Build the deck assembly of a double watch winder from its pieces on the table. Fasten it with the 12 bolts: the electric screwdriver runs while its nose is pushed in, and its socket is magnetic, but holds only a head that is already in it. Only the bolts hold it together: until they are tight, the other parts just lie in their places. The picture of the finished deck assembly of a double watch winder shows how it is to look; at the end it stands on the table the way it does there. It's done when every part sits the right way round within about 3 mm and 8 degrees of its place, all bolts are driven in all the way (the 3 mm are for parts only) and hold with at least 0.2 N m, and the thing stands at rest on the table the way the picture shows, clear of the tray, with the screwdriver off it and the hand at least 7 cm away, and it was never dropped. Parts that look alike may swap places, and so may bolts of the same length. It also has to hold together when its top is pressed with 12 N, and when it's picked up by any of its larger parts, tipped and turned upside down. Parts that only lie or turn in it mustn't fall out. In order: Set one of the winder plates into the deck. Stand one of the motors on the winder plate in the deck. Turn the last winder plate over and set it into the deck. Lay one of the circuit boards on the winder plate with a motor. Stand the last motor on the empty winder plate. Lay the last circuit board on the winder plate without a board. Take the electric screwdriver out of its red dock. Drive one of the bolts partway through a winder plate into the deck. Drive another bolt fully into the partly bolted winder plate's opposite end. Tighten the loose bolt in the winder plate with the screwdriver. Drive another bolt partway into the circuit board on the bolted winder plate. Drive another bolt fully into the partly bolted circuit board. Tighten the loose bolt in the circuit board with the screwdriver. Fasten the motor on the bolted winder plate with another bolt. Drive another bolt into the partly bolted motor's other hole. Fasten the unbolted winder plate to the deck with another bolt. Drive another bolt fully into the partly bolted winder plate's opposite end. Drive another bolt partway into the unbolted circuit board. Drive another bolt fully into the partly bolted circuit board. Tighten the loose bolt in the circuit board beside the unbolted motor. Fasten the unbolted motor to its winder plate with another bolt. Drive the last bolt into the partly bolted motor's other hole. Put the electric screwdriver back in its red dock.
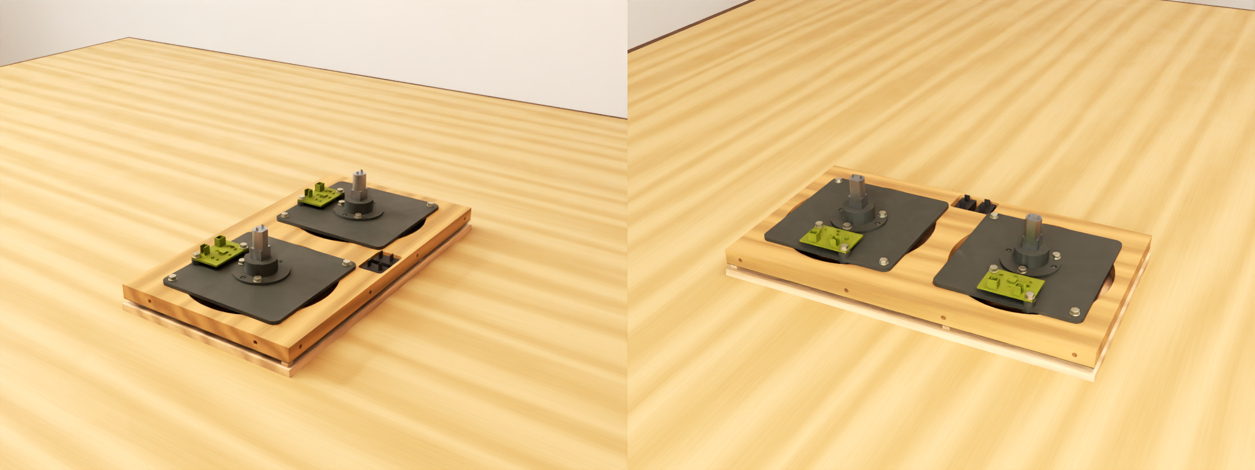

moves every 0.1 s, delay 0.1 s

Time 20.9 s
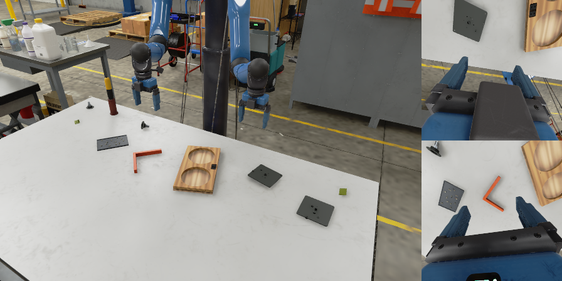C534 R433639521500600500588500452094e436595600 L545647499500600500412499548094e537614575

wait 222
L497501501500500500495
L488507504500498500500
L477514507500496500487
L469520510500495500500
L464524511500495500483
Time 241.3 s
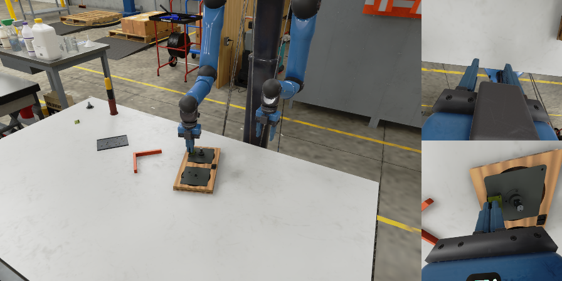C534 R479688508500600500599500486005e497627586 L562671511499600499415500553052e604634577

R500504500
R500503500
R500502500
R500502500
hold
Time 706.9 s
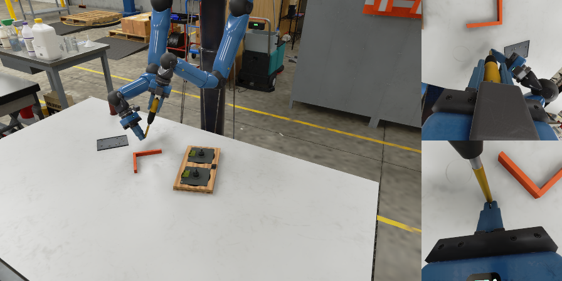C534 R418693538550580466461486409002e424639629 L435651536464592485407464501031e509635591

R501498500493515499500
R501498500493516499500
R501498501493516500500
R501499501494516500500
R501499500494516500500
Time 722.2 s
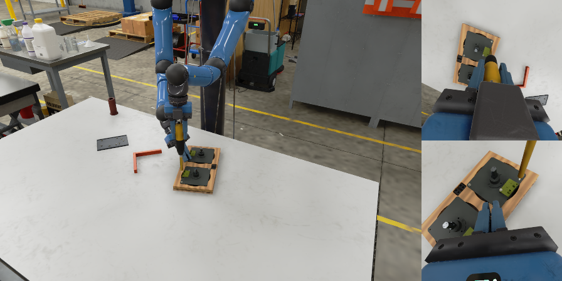C534 R478687488546567442422500438008e442625599 L473644467500599485400499497031e506605547

L500501500
L500501500
L500502501
hold
hold
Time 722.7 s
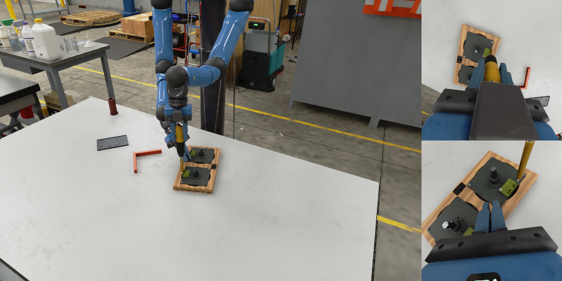C534 R477687488546567442422500438008e442625599 L473646467500599485400500497031e505605547

hold
L500498500
hold
hold
hold
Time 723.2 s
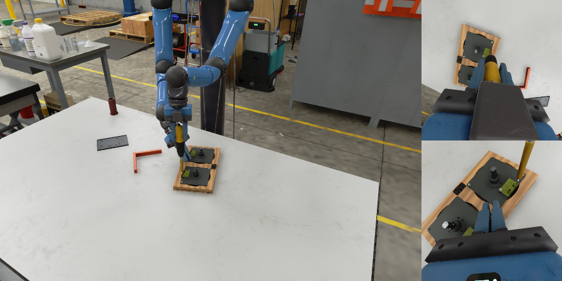C534 R477687488546567442422500438008e442625599 L473646467500599485400500497031e505605547

hold
hold
hold
hold
hold
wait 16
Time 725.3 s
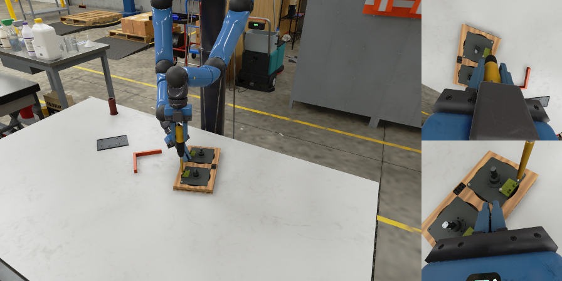C534 R477687488546567442422500438008e442625599 L473646467500599485400500497031e505605547

hold
hold
hold
hold
hold
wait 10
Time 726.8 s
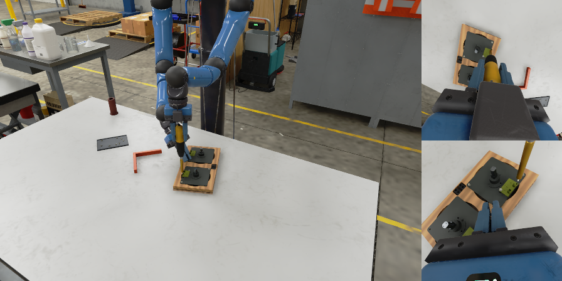C534 R477687488546567442422500438008e442625599 L473646467500599485400500497031e505605547

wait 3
L501499501
L501501501
L501503501
L501503501
L501502501
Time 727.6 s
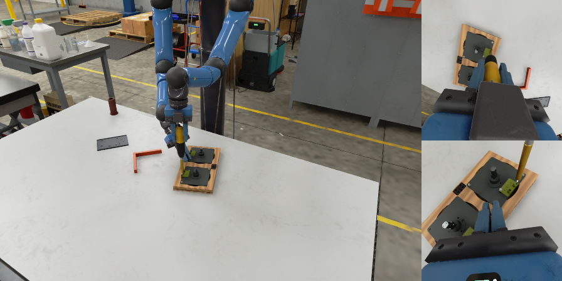C534 R477687488546567442422500438008e442625599 L473647467500599485400500497031e506605547

L501501500
L500501500
hold
L500499501
L500500501
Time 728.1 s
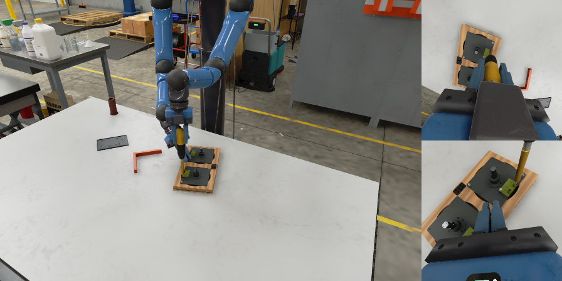C534 R477687488546567442422500438008e442625599 L473649467500599485400500497031e506606547

hold
L500500501
L500501501
hold
hold
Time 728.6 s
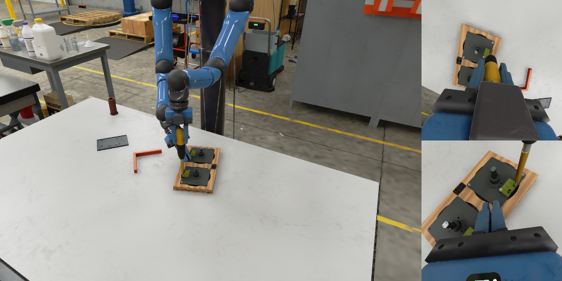C534 R477687488546567441422500438008e442625599 L473649467500599485400500497031e506606548

L500501500
hold
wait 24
L500499500
L500496500
hold
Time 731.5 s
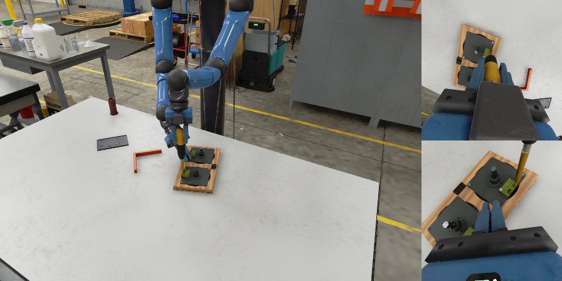C534 R477687488546567441422500438008e442625599 L473649467501599485400500497031e506606548

hold
L500499501
L500501501
L500502501
L499501500
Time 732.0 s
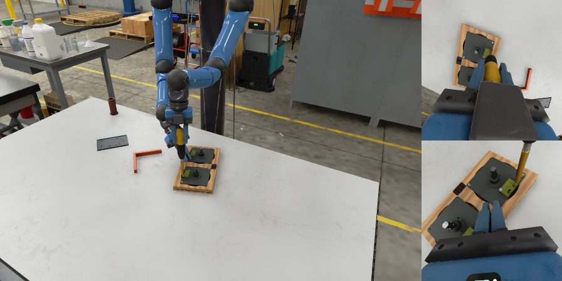C534 R477687488546567441422500438008e442625599 L473649467500599485400500497031e506606548

hold
L500501500
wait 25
L500501500
L500499500
L500497500
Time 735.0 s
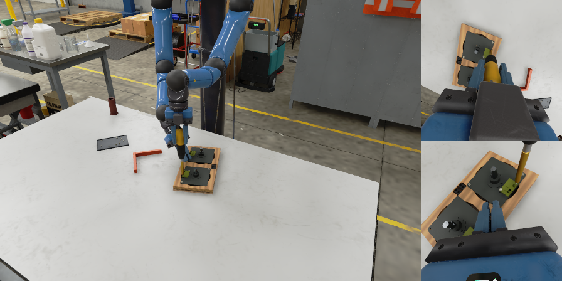C534 R477687488546567441422500438008e442625599 L473649467501599485400500497031e506606547

L500496500
hold
L501498500
L501500500
L500501500
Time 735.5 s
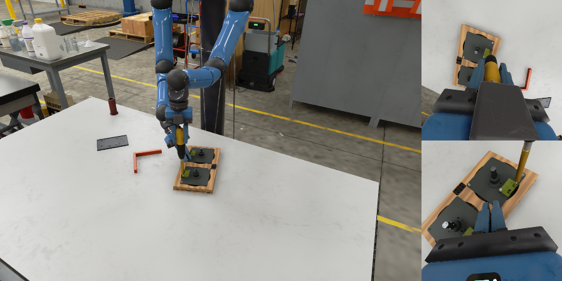C534 R477687488546567441422500438008e442625599 L473649467500599485400500497031e506606547

L500501501
L500501501
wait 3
L500501500
hold
hold
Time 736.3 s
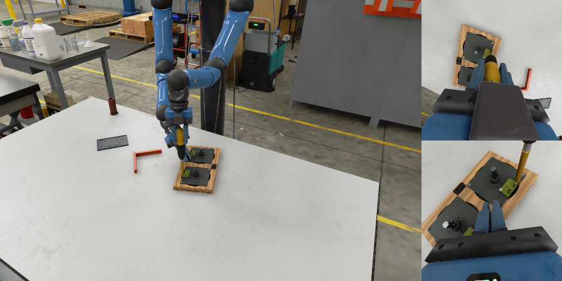C534 R477687488546567441422500438008e442625599 L473649467501599485400500497031e506606547

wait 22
L500498500
L501497500
L500496500
hold
L499498502
L499501502
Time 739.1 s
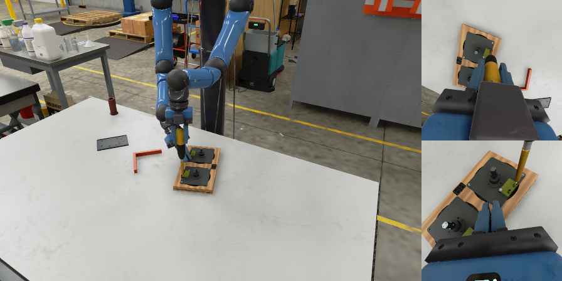C534 R477687488546567442422500438008e442625599 L473649466500599485400500497031e506606547

L500502501
L500501500
L500501500
hold
hold
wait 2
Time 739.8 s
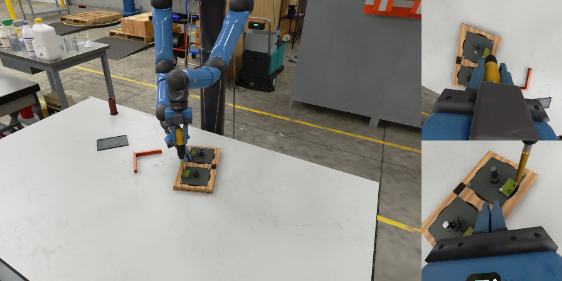C534 R477687488546567441422500438008e442625599 L473649467501599485400500497031e506606548

hold
hold
hold
hold
hold
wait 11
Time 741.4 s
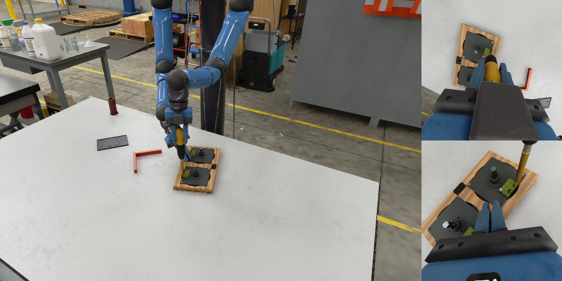C534 R477687488546567441422500438008e442625599 L473649467501599485400500497031e506606548

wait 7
L500499500
L500497500
L500496500
hold
L501498500
